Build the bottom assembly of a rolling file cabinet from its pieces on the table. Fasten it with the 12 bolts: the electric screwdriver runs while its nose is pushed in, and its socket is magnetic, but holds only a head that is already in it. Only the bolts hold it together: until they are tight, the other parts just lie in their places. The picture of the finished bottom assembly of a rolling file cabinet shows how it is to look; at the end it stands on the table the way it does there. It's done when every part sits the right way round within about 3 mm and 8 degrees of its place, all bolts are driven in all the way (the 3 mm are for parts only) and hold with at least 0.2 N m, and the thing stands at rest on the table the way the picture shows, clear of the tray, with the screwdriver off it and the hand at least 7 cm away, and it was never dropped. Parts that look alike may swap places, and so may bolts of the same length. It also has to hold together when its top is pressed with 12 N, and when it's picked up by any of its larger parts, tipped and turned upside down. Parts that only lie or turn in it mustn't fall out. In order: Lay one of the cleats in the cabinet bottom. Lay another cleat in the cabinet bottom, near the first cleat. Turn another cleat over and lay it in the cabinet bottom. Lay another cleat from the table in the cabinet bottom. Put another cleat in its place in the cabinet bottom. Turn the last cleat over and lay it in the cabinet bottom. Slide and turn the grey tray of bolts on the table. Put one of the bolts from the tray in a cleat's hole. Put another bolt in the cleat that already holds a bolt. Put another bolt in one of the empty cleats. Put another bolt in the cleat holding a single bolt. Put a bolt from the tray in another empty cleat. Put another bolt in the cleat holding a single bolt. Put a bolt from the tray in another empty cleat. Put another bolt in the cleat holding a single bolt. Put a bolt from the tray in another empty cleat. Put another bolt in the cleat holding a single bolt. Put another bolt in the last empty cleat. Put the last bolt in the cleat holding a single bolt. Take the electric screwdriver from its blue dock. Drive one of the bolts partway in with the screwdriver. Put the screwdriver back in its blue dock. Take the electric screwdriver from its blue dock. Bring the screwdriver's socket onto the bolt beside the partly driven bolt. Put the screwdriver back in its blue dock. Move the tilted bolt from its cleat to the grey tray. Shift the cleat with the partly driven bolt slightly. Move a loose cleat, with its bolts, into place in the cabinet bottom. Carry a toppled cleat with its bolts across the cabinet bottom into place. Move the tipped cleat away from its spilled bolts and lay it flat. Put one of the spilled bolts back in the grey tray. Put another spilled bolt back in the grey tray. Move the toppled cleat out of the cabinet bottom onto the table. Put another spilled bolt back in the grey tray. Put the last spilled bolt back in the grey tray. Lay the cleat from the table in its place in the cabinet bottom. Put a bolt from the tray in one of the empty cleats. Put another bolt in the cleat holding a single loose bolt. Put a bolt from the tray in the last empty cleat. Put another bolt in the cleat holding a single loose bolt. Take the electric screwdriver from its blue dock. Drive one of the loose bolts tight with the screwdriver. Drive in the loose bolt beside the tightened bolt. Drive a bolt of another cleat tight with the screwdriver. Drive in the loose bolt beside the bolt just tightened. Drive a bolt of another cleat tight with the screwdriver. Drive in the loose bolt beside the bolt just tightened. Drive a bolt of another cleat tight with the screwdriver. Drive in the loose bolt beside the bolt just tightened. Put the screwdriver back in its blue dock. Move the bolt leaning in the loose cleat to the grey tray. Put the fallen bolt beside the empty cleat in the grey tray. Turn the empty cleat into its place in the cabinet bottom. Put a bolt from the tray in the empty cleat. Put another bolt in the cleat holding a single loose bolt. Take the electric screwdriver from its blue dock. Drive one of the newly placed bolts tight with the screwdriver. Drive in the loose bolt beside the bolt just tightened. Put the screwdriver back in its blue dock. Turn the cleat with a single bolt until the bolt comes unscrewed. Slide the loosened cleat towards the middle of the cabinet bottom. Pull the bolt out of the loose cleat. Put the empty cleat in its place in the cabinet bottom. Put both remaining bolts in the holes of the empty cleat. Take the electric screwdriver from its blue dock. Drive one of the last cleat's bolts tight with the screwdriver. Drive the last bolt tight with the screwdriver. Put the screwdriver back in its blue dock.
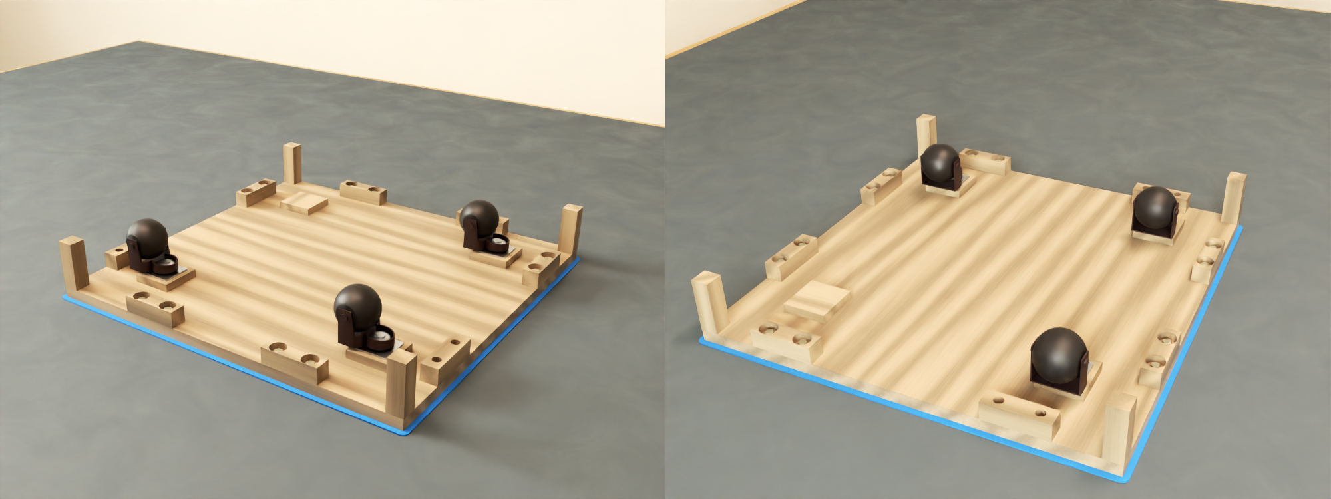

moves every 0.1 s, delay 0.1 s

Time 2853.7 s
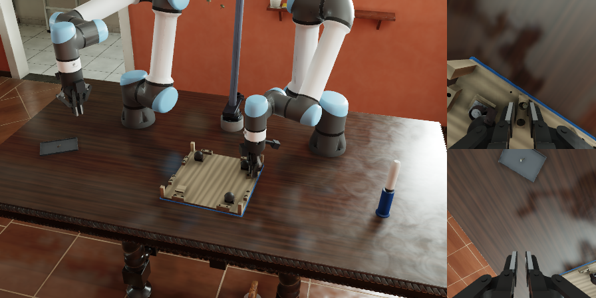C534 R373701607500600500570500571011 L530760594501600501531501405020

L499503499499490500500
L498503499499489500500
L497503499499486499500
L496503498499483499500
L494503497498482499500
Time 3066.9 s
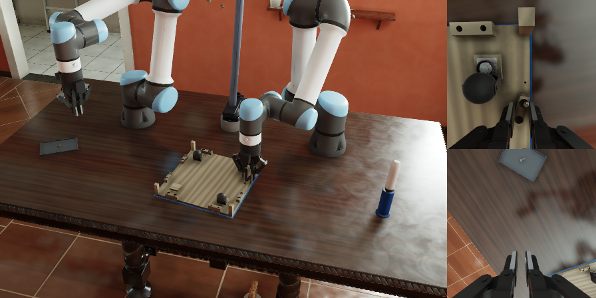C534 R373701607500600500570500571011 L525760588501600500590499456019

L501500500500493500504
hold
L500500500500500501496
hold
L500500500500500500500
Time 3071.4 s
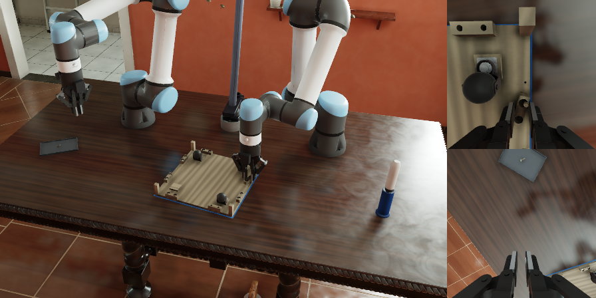C534 R373701607500600500570500571011 L525760589501600500591499459020

hold
hold
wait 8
L499500500500498500500
L499500499500494501500
L499500499500492501500
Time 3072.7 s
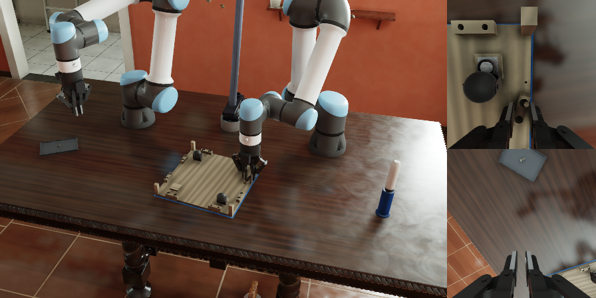C534 R373701607500600500570500571011 L525760588501600500592499461020

L498500499500492500500
L498500499500492500500
L499500500500492501500
L499500500500492501500
L499500500500491500506
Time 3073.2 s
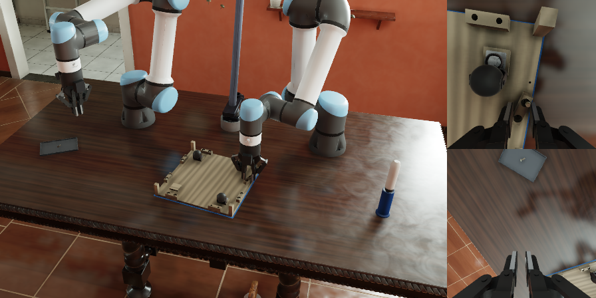C534 R373701607500600500570500571011 L525760588500600500597500476024

L499500500500491500504
L499500500500491500504
L499500500500490500500
L499500500500489500500
L499500500500488500500
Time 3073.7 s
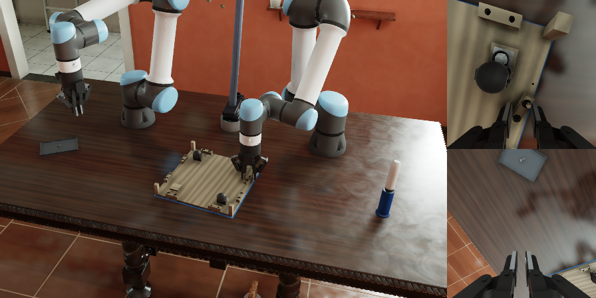C534 R373701607500600500570500571011 L525760588501600500599499489027

L499500499500488501490
L498500499500487501490
L498500498499486501490
L498500498499487501500
L498500498499487501500
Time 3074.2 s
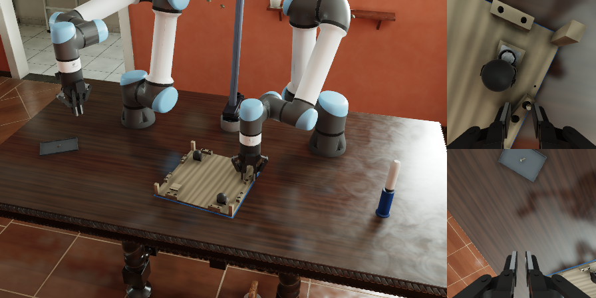C534 R373701607500600500570500571011 L525760589501600501600499499030

L498500498499486501500
L499500498499486501500
L500500500500500500500
hold
hold
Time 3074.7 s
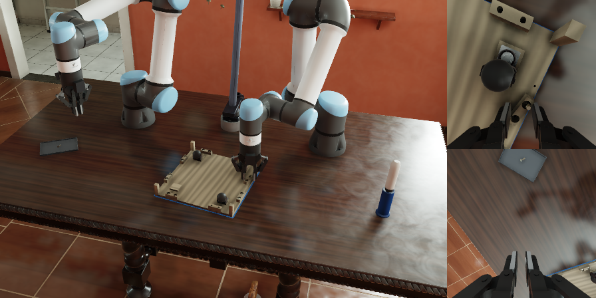C534 R373701607500600500570500571011 L525760589501600501600499498030

hold
hold
hold
hold
hold
hold
hold
L500500499500498500500
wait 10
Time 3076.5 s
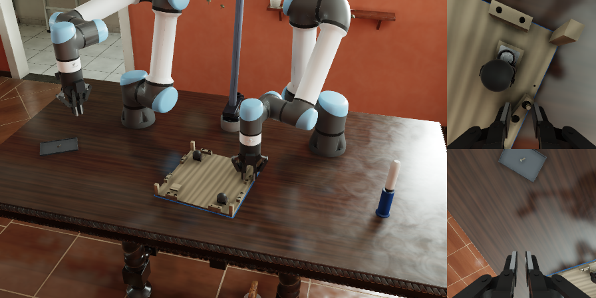C534 R373701607500600500570500571011 L525760589501600501600499498029

hold
hold
hold
hold
hold
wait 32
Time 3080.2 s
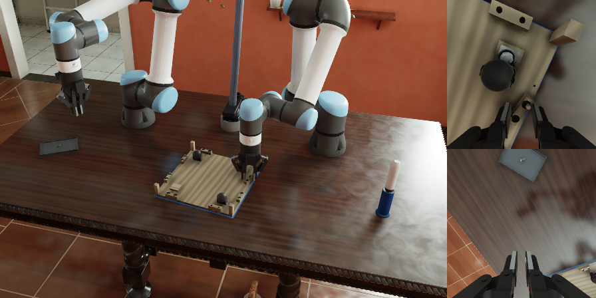C534 R373701607500600500570500571011 L525760589501600501600499498029

L500501500500497500515
L500501500500497500513
hold
L500500500
L500500500500500500500
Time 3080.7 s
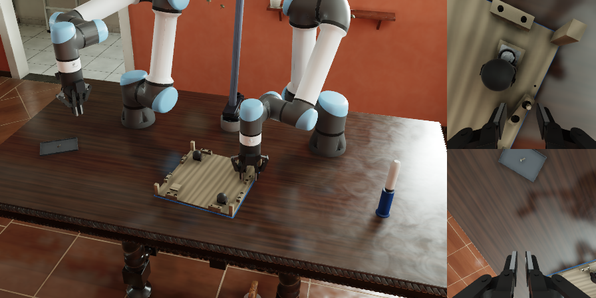C534 R373701607500600500570500571011 L525760589501600501600499500042

L500500500500506500500
L500500501500512500500
L500500501500515500500
L500500500500515500500
L500500499500510500500
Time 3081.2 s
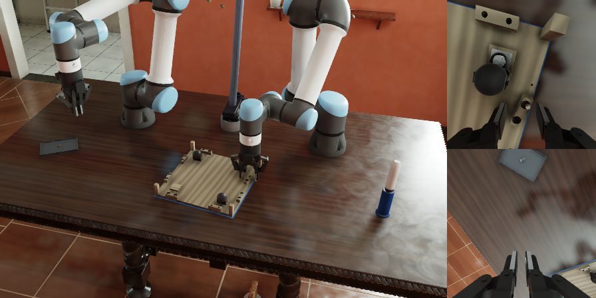C534 R373701607500600500570500571011 L525760589501600501598499479042

hold
L500500500500501500500
hold
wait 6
L500498500
L500495500
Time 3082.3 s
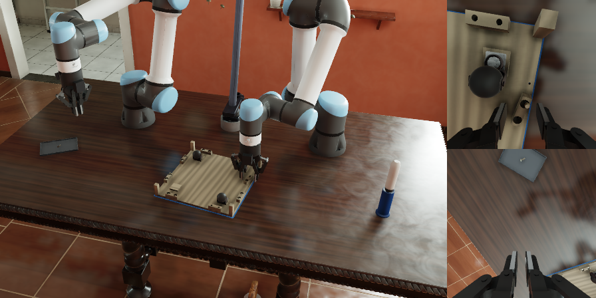C534 R373701607500600500570500571011 L525760589501600501597499476042

L500492500
L500489500
L500488500
L500488500
L500491500
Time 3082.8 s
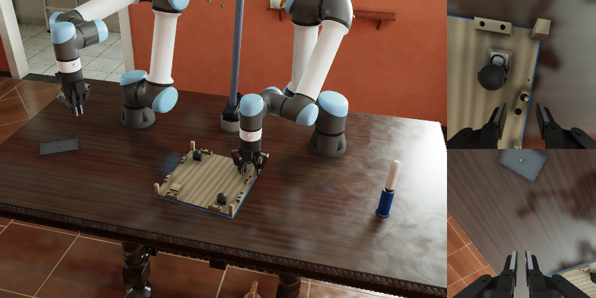C534 R373701607500600500570500571011 L525755589501600501597499476042

L500493500
hold
hold
hold
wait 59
L500499500499501500500
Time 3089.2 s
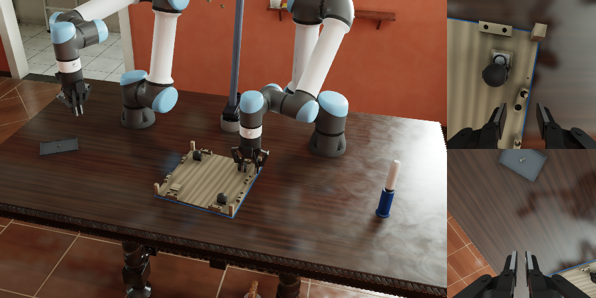C534 R373701607500600500570500571011 L525753589501600501597499476042

L500498500498503500500
L501496500497507501500
L501495499496510502500
L501493499494513502500
L502492499493516503500
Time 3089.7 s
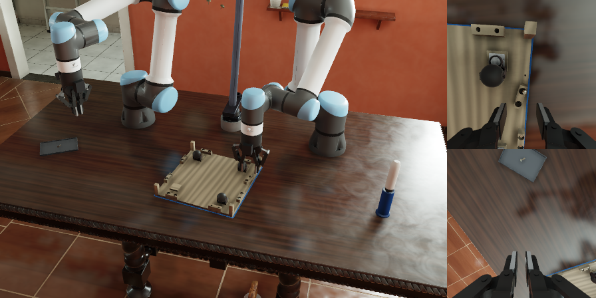C534 R373701607500600500570500571011 L525751588498600494592499462042

L502491498493517504500
L502491498493517504500
L501491499493517504500
L501491499493517505500
L502492499494517506500
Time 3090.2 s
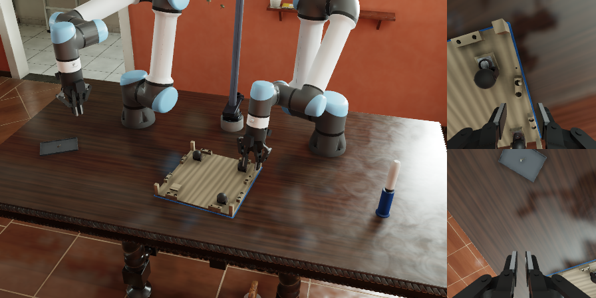C534 R373701607500600500570500571011 L526746588486598484575499434042

L503492499495517506508
L504494499495517506500
L505496498495517506500
L505499498496517507500
L505501498496517507500
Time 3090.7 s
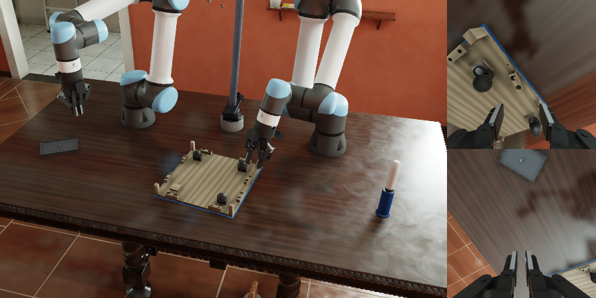C534 R373701607500600500570500571011 L528743587471594482553500415050

L504504499496517507500
L503506499497517508500
L502508500498518508500
L501509500498517508500
L501509500499517508500
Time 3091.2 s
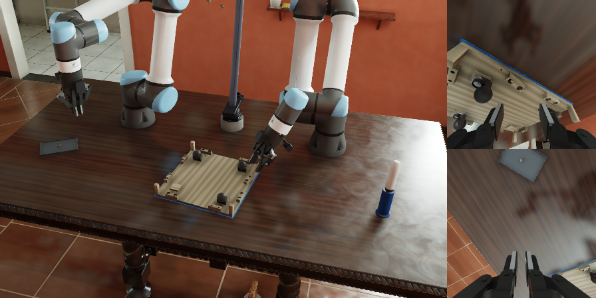C534 R373701607500600500570500571011 L530746586451587491519500402050

L501509500500517508500
L500509500500517508500
L500509500500517508500
L501509501501517508500
L501508501501517508500
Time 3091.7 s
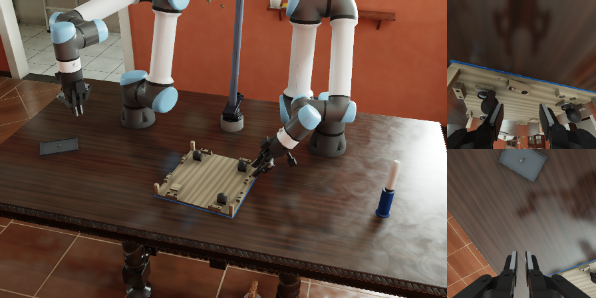C534 R373701607500600500570500571011 L530751587438578509487501401050

L501508500502518508500
L502509501503518508500
L502509501503517508500
L502509501503517507500
L501508501503516506500
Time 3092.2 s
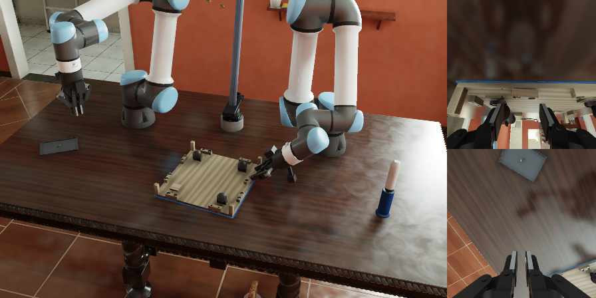C534 R373701607500600500570500571011 L531756587434567533456501410050

L501506501503513505500
L500504501503510504500
L500503500502507502500
hold
hold
